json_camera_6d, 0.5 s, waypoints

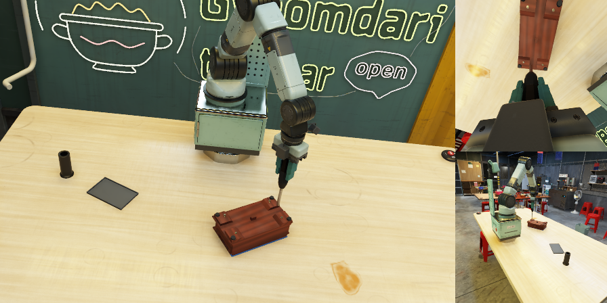R 173 63 1439, -9 79 61, -70 -48 52, 29. Camera 1917, 9 -79 -61
{"arm": {"position": [0.173, 0.063, 1.439], "rotation": [-0.704, 0.383, -0.599, -0.705, -0.481, 0.521], "gripper": 0.029}}

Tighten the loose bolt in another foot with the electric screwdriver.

{"arm": {"position": [0.149, 0.035, 1.463], "rotation": [-0.697, 0.388, -0.603, -0.710, -0.486, 0.509], "gripper": 0.000}}
